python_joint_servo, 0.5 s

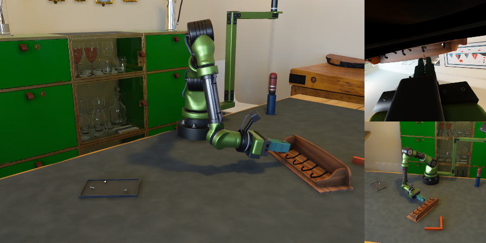R joints 46 50 12 120 54 84 -11, 389 -16 56, 51 83 -21, -85 52 1, 6. Camera 920 -933 443, -71 65 -29, 68 74 0
arm.servo_j([0.807, 0.864, 0.207, 2.090, 0.945, 1.469, -0.188])
arm.gripper.move(0.006)

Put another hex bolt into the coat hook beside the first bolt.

arm.servo_j([0.810, 0.925, 0.248, 2.057, 0.940, 1.462, -0.209])
arm.gripper.move(0.003)
